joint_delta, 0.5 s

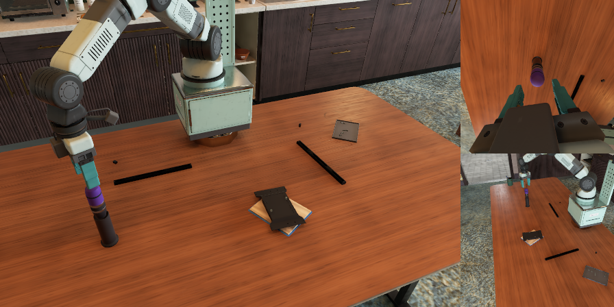R joints 38 47 -12 75 10 58 19, 418 -443 1001, 0 0 -100, -94 -34 0, 60. Camera 1099 -329 1505, -76 28 -59, 35 94 -1

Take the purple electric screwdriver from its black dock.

R501522504513504465498500
